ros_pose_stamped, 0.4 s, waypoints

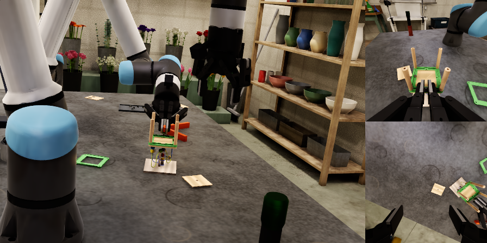R 431 -281 250, 0 0 -100, -50 87 0, 85. L 378 -51 111, -23 -85 -46, -97 26 1, 6. Camera 67 -1169 439, 30 92 -26, 95 -28 10
right_pose: {position: {x: 0.4307, y: -0.2805, z: 0.2499}, orientation: {x: 0.257, y: -0.967, z: 0.000, w: 0.001}}
right_gripper: {position: 0.0854}
left_pose: {position: {x: 0.3777, y: -0.0514, z: 0.1108}, orientation: {x: 0.522, y: -0.678, z: 0.313, w: 0.412}}
left_gripper: {position: 0.0060}

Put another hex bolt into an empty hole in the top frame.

right_pose: {position: {x: 0.4305, y: -0.2807, z: 0.2498}, orientation: {x: 0.256, y: -0.967, z: -0.001, w: 0.001}}
left_pose: {position: {x: 0.3766, y: -0.0555, z: 0.1102}, orientation: {x: 0.522, y: -0.677, z: 0.314, w: 0.413}}
left_gripper: {position: 0.0000}
